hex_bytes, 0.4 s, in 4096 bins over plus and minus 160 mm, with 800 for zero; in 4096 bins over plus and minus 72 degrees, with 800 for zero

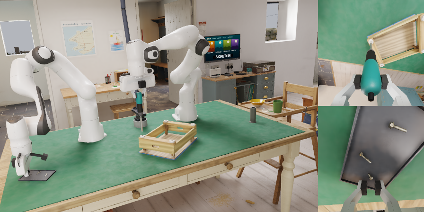R -694 626 1173, 0 100 1, 28 1 -96, 14. L -127 317 1379, 1 100 0, 82 0 58, 35. Camera 650, -2 27 96, 100 6 0

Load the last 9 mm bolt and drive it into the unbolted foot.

8D97FA7F7800800800E18800800800800800800B11
